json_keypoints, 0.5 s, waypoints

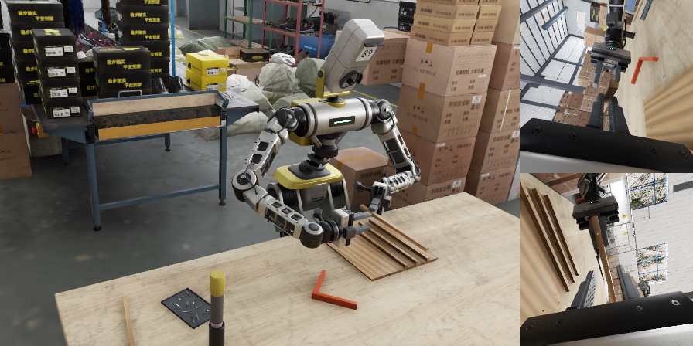R 462 -146 162, -1 100 0, 0 0 100, 36. L 412 -78 160, 61 -79 0, -1 0 -100, 10. Base. Camera 1479 -1127 897, -80 46 -39, 48 88 5
{"right": {"points": [462.3, -266.0, 161.9, 461.7, -145.9, 134.1, 461.5, -146.1, 190.4]}, "left": {"points": [338.7, 16.4, 160.9, 412.3, -78.3, 145.6, 412.5, -78.3, 175.4]}, "base": [0.0, 0.0, 0.000]}

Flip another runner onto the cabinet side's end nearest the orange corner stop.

{"right": {"points": [468.0, -218.6, 160.7, 467.1, -98.6, 137.8, 467.2, -98.6, 183.9]}, "left": {"points": [338.7, 16.5, 161.0, 412.3, -78.3, 150.6, 412.4, -78.3, 170.6]}}
